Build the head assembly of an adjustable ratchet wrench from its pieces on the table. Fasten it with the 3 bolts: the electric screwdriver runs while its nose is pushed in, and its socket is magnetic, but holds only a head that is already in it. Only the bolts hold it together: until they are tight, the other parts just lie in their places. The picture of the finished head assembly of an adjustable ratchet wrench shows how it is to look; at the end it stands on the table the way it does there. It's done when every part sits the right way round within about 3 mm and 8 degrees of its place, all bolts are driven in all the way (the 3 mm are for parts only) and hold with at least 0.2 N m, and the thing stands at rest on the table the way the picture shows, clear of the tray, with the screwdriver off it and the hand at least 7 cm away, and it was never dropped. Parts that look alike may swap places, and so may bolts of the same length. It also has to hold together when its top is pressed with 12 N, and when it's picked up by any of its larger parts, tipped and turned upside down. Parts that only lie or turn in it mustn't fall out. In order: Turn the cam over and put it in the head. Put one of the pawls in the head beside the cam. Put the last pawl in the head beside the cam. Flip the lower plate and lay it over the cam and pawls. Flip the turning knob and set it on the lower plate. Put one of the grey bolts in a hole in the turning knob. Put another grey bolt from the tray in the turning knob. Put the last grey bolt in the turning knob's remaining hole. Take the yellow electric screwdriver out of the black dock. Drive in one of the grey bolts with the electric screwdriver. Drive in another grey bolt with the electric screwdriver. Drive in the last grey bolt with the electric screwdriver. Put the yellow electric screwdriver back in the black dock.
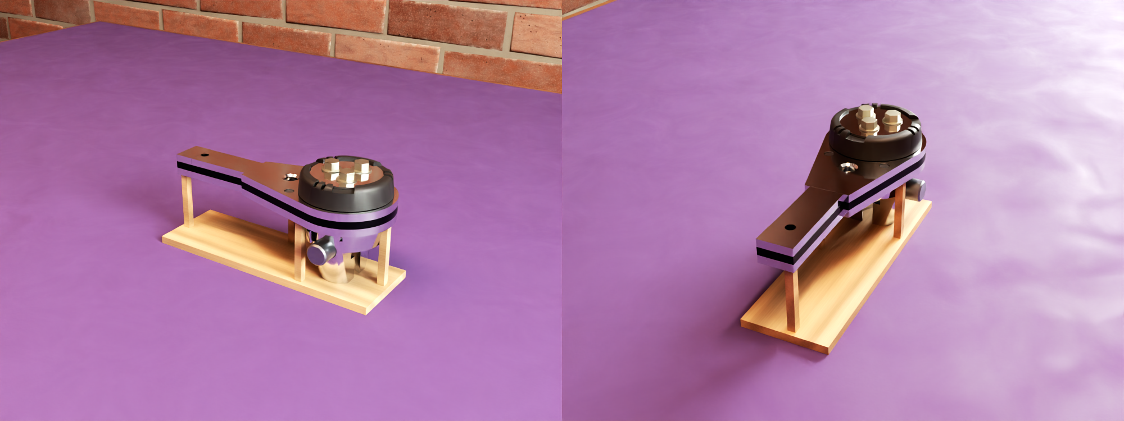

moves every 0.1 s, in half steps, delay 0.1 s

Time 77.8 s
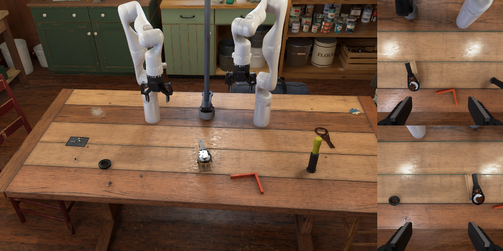C538 R454737603500600500599500489085e424654676 L554733615500600500599500489085e599651679

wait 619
R497506497501504499500
R494516494501508496494
R488532489501514493500
R487542482501520490487
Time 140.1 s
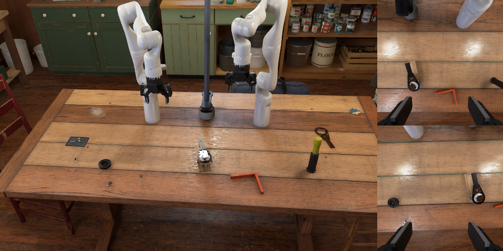C538 R453742602504600501598496481078e423654675 L554733615500600500599500489085e599651679

R478560474504530484500
R473576468505538480495
R470586465507542479500
R471588464508542477494
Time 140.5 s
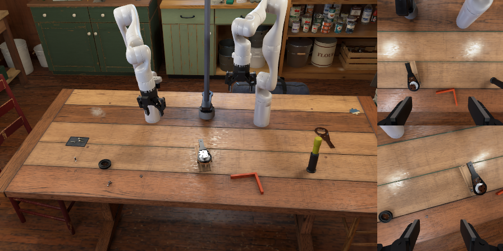C538 R448756596516599502590486458065e418656668 L554733615500600500599500489085e599651679

R470584465510540479500
R470580468511538480493
R473580468512538481500
R470586465514540480494
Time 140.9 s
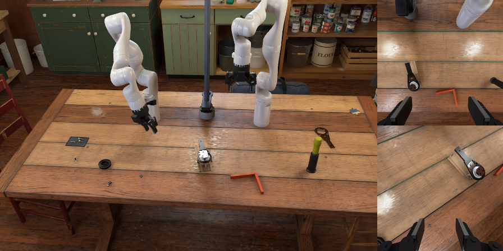C538 R441777588533594505568480430047e408663655 L554733615500600500599500489085e599651679

R470588462517540480500
R467588462518540478493
R471582464519538480500
R470578462519536483493
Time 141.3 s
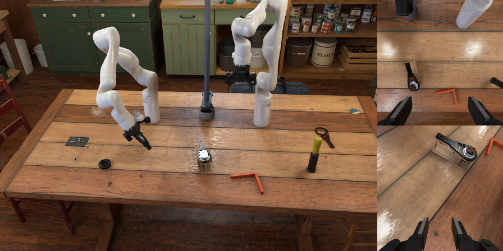C538 R435793581546588506545482413039e394676640 L554733615500600500599500489085e599651679

R472578465519534483500
R467582465522534483496
R473580468522530483500
R478574474520526485500
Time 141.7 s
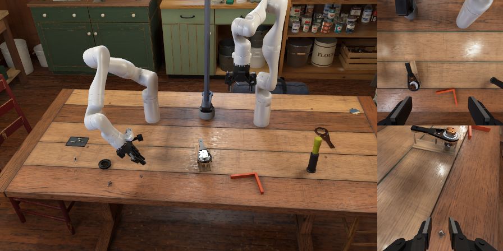C538 R430810574559581507521494402028e383693627 L554733615500600500599500489085e599651679

R483560483513520490500
R490546487507512493500
R496528490503506497500
R500516497500502500503
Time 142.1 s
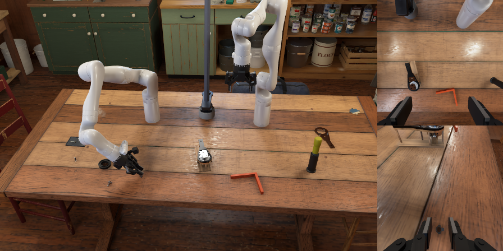C538 R427820571564576507511501401028e378705622 L554733615500600500599500489085e599651679

R501506499499500501503
R500504503500500500503
R501502501500500500496
hold
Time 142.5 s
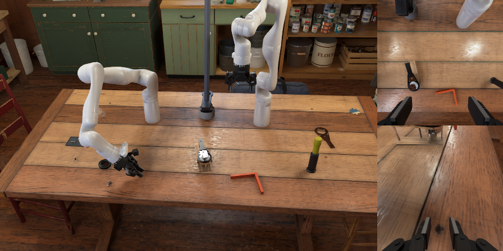C538 R428821571564577507510500401030e377705622 L554733615500600500599500489085e599651679

R500498500
hold
hold
hold
hold
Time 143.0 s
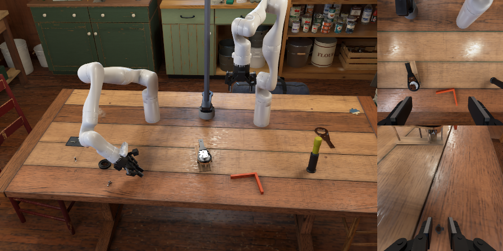C538 R427821571564577507511500401026e378705622 L554733615500600500599500489085e599651679

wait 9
R500502500
R500506500
R500512500500498500500
R497516500
R499514501500498500500e506508491
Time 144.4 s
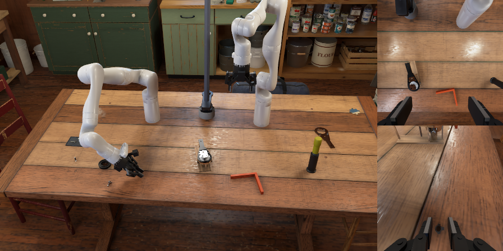C538 R427824571564577507512500401026e377707621 L554733615500600500599500489085e599651679

R499508501
R500504500
hold
hold
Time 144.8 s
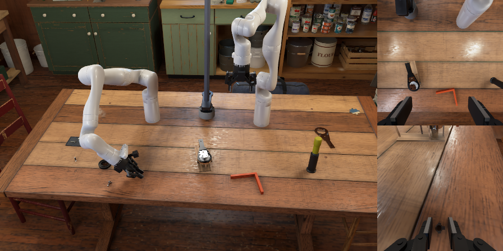C538 R427825572564577508512500401026e378707620 L554733615500600500599500489085e599651679

R500498500500500500484
hold
hold
hold
hold
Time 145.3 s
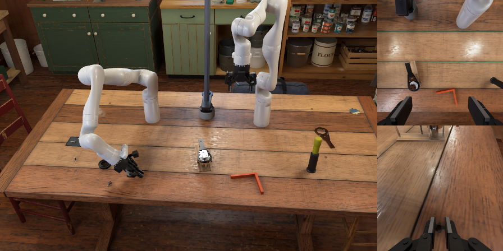C538 R427824572564577508512500401015e378707620 L554733615500600500599500489085e599651679

hold
hold
R500500500500500500490
hold
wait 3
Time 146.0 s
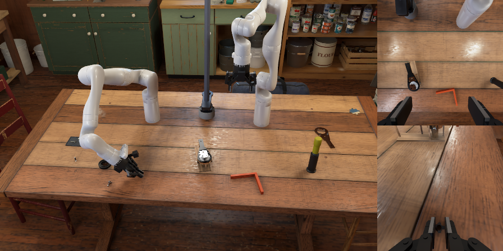C538 R427824572564577508512500401015e378707620 L554733615500600500599500489085e599651679

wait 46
R500496500 L493502499499500501500
R500490500 L482504496496500504491
R503480503504502499500 L462510496493498507500
R509472506508508497500 L443514495489498512481
R516464507515516493500 L425520494483498517500
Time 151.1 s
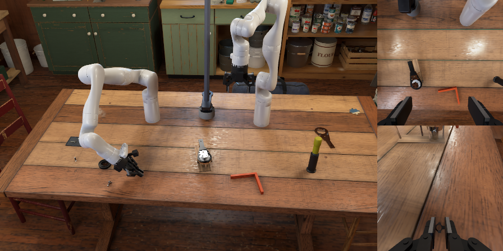C538 R427822572564576508510502401015e379705621 L548734614496600496599503490070e599651679

R523458511525522488500 L412526490482496522492
R531458516538528484500 L404526488481496523500
R537460519546532481500 L401526485479496524491
R541460520549534481500 L399524486478498526500
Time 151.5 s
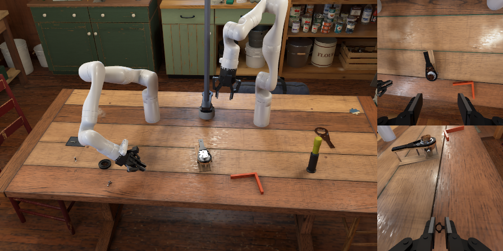C538 R433812575572568512494524403015e379704621 L529740611482597483598516492052e599651678

R541460523552534481500 L401526488479498524492
R543460522553532482500 L402526489479496524500
R540462522553528482500 L405526489479496524493
R539462521552524483500 L411522489481498523500
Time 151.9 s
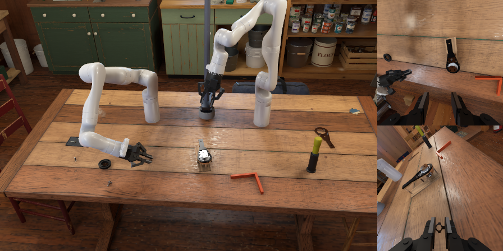C538 R442803580584553516477560423015e380705620 L508746608467589468595531491032e596651674

R536464518551520485500 L419522489483498520500
R537464516551518485500 L425522489485498519496e461502482
R536466518551516485500 L436526488488500516500
R534466519552514486500 L446526487489500512500
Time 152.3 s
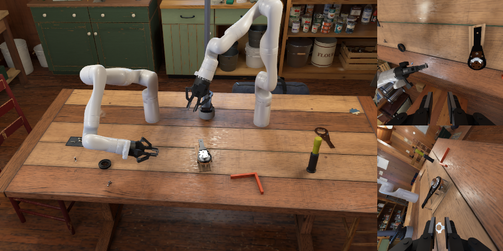C538 R450795584591537519475586456015e381707618 L492751605457580458590542488025e588652669

R537464519558514486500 L463526489494500506500
R539462521561512486500 L477520489
R541462523562508485500 L491514489499500501500
R540462522562506485500e518514481 L496508496
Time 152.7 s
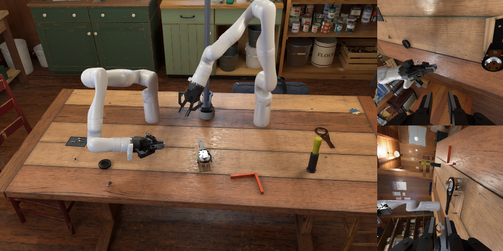C538 R458787588596518523481598499015e383710615 L484756603454577456588545487025e582653666

R540460522563504486500 L497504497
R540458522562500488500
R539458521562496488500
R540458519562494488500
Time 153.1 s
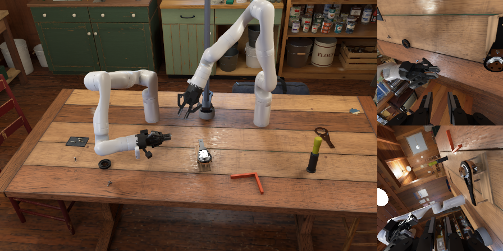C538 R468776593597496525491587549015e388712611 L484757603454577456588545487025e581653666

R539460521562492488500
R537462519559490488500
R531468519554490488500e496526490
R526474517542490491500
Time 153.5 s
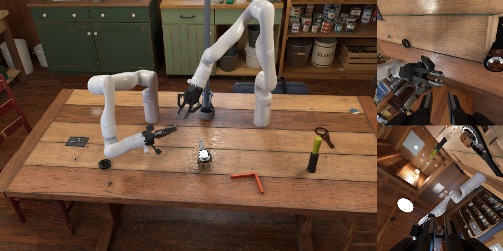C538 R475769596594479526492562578015e390716608 L484756602454577456588545487025e581653666

R516484510528494494500
R511488505514496497500
R506494503507498498500
R501496501504498499500
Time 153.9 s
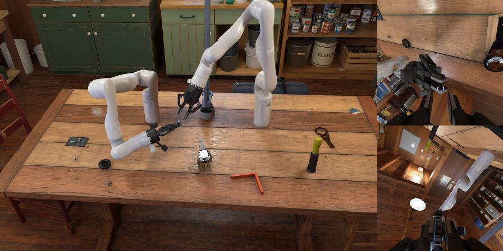C538 R478766598592471525491546588015e391718607 L484756602454577456588545487025e581653666

hold
hold
hold
hold
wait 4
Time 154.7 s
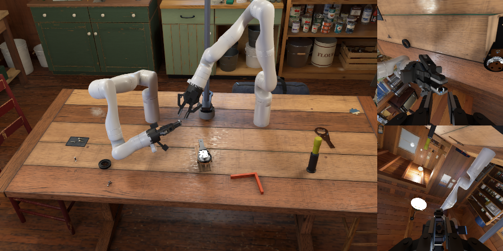C538 R478765598592470525490545589015e391718607 L484756602454577456588545487025e581653666

hold
L499504499
L497508497
L494512497
L493512496
L494514494
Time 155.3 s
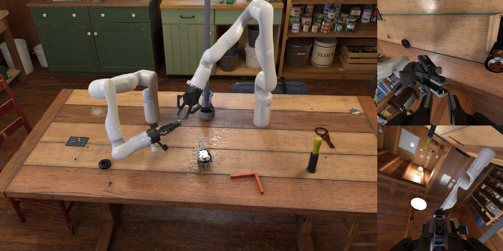C538 R478765598592470525490545589015e391718607 L483759602454577456588545487025e579654665

L497512494501500499500
L497508497
L496502496
L497502497
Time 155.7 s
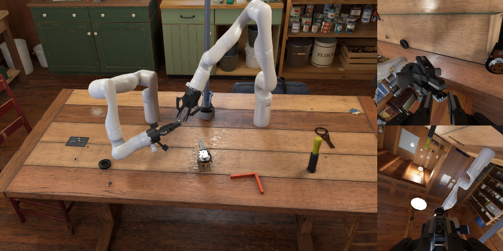C538 R478765598592470525490545589015e391718607 L482760601454577456588545487025e577654663

L499502499
hold
hold
hold
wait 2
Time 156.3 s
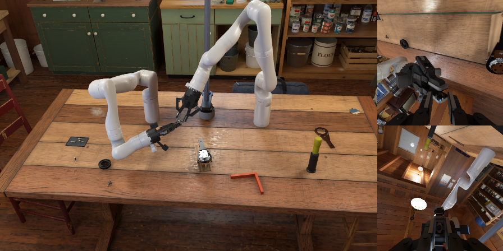C538 R478765598592470525490545589015e391718607 L482761601454577456588545487025e577654663

hold
hold
hold
L499500499
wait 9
L499500499500500500485
hold
hold
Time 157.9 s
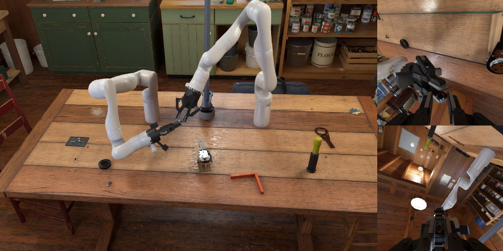C538 R478765598592470525490545589015e391718607 L482761600454577456588545487015e576654663

hold
L500500500499500501493
hold
L500500500500500500500
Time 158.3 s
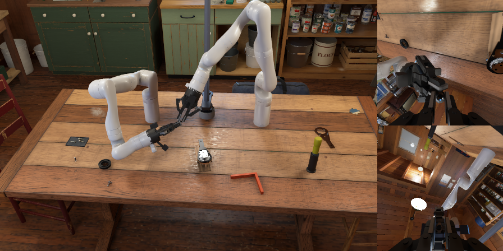C538 R478765598592470525490545589015e391718607 L482761600454577456588545487014e576654663

hold
hold
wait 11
R501500499500500500514
R501500499500500500511
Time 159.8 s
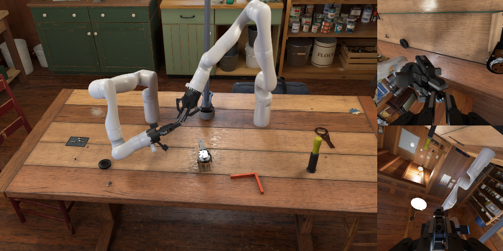C538 R478765598592470525490545589015e391718607 L482761600454577456588545487014e576654663

hold
L500500500
hold
R499500501
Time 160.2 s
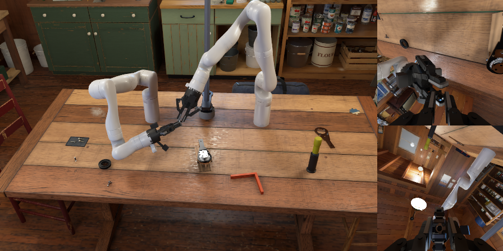C538 R478765598592470525490545589026e391718607 L482761600454577456588545487014e576654663

hold
R494500500 L503498503
R489502497e486504506 L507498504501500499500
R477506495500500503500e469510512 L516506504506498494500
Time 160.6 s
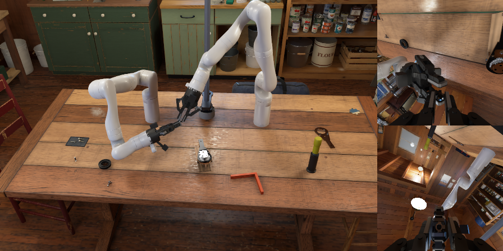C538 R477765598592470525490545589026e390719607 L482761601454577456588545487014e577654664

R470510493e459512516 L524522501513496490500
R459508497499500510500 L535546498518496484500
R452506501495500520500 L545568496524496478500
R445498508489500534500 L549582492528494477500
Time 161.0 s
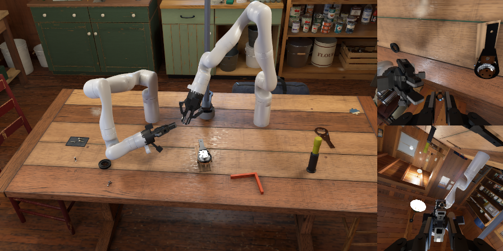C538 R469767597594478526487546588026e383716612 L490770601465587465593536495014e575655657

R448496519487498546500 L549588489531492474500
R451492522485500553500 L554600488532492470500e448536422
R452494524485500555500 L554602488532492470500
R448490525486498558500 L549596489529492473500
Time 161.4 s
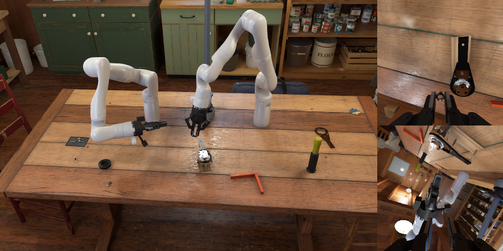C538 R458766601595515526470547583026e388691626 L501790598485598485599516507015e566663641

R447486526484498563500 L539580491524492476500
R445484528483498564500 L531564494518494481500
R444486526483498564500 L523548494512496487500
R447488524484498560500 L513528498
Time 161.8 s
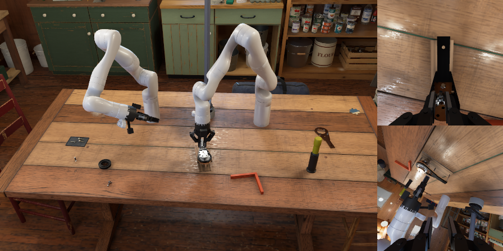C538 R445764608575563520448537577026e404668647 L508805597500600500599500512015e558672628

R450488524486498558500 L503514500
R450488526486498561500 L500506500499500499500
R445486528483498564500
R445486528483500564500
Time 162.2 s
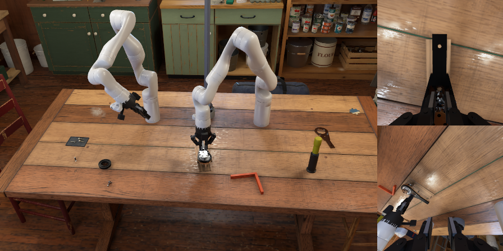C538 R435762613546588513437522574026e420656669 L508806597501600499599499512015e557673627

R445486525484500563500 L499500499
R454486522487498554500
R462488516489498543500
R476494510493498530500
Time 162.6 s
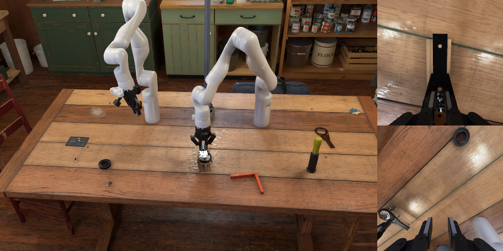C538 R424759617510599503432505573026e429652688 L508806597501600499599499512015e557673627

R487498507496498518500
R494500506499498510500
R497498503499500507500
R499500501
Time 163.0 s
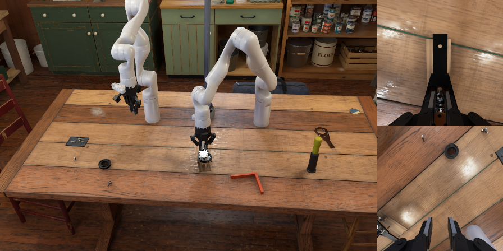C538 R422759618501600500431500573026e430652692 L508806597501600499599499512015e557673627

hold
hold
hold
hold
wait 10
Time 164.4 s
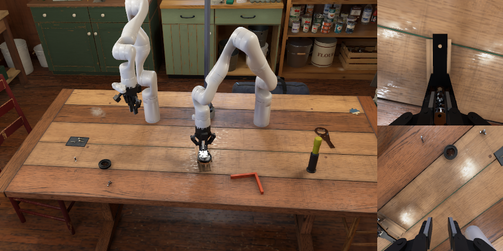C538 R422759618500600500431500573026e430652692 L508806597501600499599499512015e557673627

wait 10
L499502501500494500500
L499504501499488501500
L500508503497486503500
L500508503497484503500
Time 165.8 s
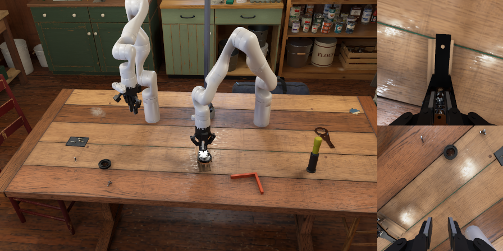C538 R422759618500600500431500573026e430652692 L508807597500600498598500519015e556673628

L500506503497488503500
L500506503
L500504500
L500504500
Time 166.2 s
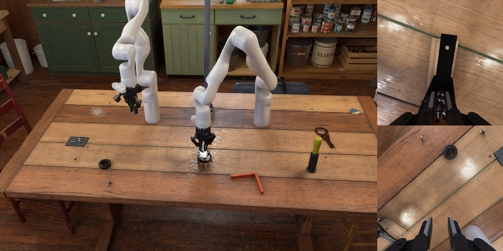C538 R422759618500600500431500573026e430652692 L508808598499600497597502524015e555672629

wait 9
L501500501
hold
L500502500
hold
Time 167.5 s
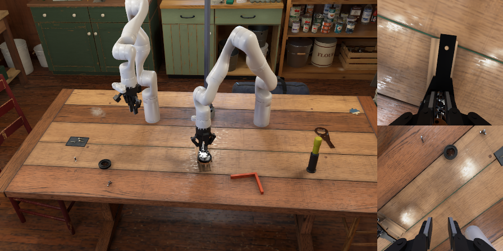C538 R422759618500600500431500573026e430652692 L508808598499600497597502524015e556672629

L499502499
hold
L501504499
hold
L500504500
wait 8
L499502499
L497500500
hold
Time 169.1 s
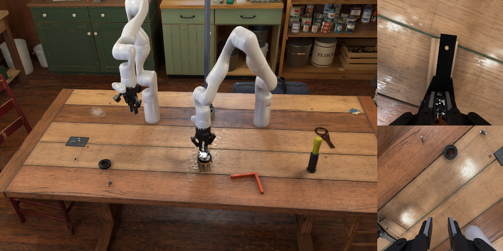C538 R422759618500600500431500573026e430652692 L508808598499600497597502524015e555673629

L500502500
L501502499
L503502500
hold
hold
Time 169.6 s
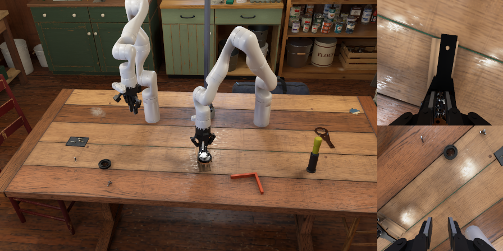C538 R422759618500600500431500573026e430652692 L508808598499600497597502524015e556673629

L501502501
L500502500
hold
L501502499
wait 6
L501500499
hold
L500500500
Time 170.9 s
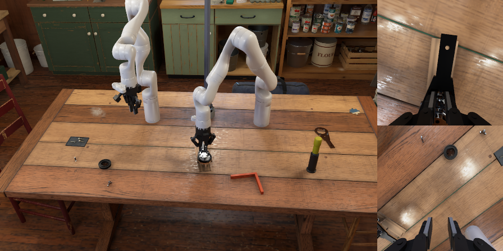C538 R422759618500600500431500573026e430652692 L508808598499600497597502524015e556673629

hold
L500500503
L499500504
L497500503
L497502503
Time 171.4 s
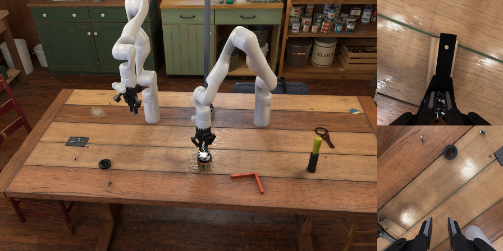C538 R422759618500600500431500573026e430652692 L508808598499600497597502524015e556672629

L497502500
L501502499
hold
hold
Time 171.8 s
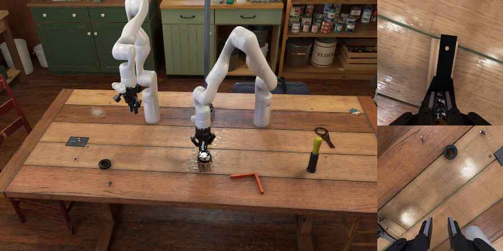C538 R422759618500600500431500573026e430652692 L508808598499600497597502524015e556673629

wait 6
L503500500
hold
L500500500
hold
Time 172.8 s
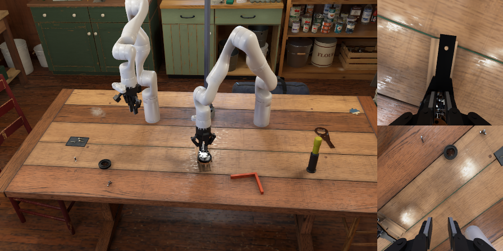C538 R422759618500600500431500573026e430652692 L508808598499600497597502524015e556672629

L497502500
L499502499
L500502497
L501504499
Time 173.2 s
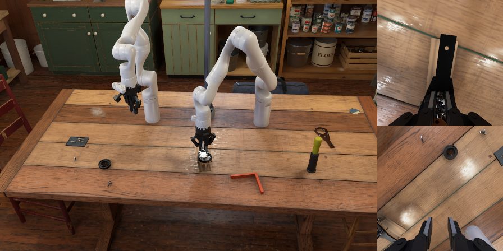C538 R422759618500600500431500573026e430652692 L508808598499600497597502524015e556673629

hold
L501502501
L500502500
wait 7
L497500500
hold
L497500497
